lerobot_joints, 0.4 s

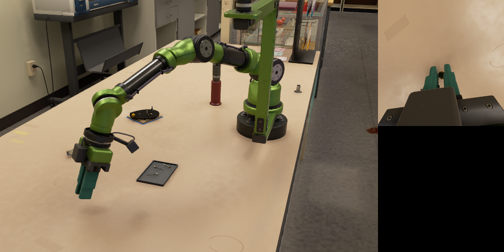R joints -57 65 14 46 -33 59 1, 322 588 43, 20 30 -93, 80 -61 -2, 15. Camera -180 1260 576, 30 -86 -41, -94 -33 0
{"j1.pos": -56.7, "j2.pos": 64.6, "j3.pos": 13.5, "j4.pos": 45.9, "j5.pos": -33.4, "j6.pos": 58.6, "j7.pos": 1.4, "grip.pos": 16}

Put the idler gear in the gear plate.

{"j1.pos": -56.7, "j2.pos": 63.9, "j3.pos": 13.5, "j4.pos": 45.8, "j5.pos": -33.4, "j6.pos": 59.6, "j7.pos": 0.9, "grip.pos": 10}
